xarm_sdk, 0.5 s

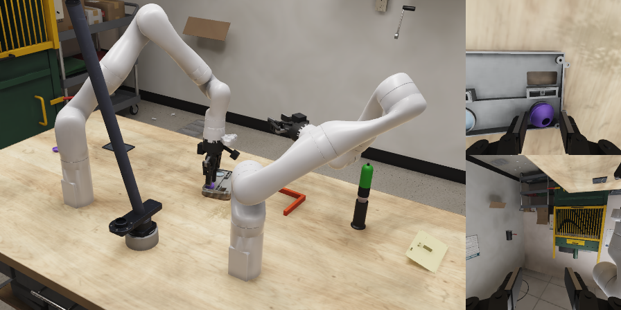R 511 -188 270, 42 91 0, -91 42 0, 52. L 361 -10 60, -15 -3 -99, -96 -22 15, 40. Camera -912 -861 917, 77 46 -45, 52 -85 2
right.set_servo_cartesian([510.8, -188.3, 270.4, 77.6, 89.9, 142.6])
right.set_gripper_position(518)
left.set_servo_cartesian([360.6, -10.3, 60.0, 171.2, 0.4, -77.0])
left.set_gripper_position(397)

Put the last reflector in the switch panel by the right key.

right.set_servo_cartesian([510.7, -188.3, 270.4, 86.5, 89.9, 151.5])
left.set_servo_cartesian([361.2, -9.8, 86.2, 171.1, 0.5, -77.0])
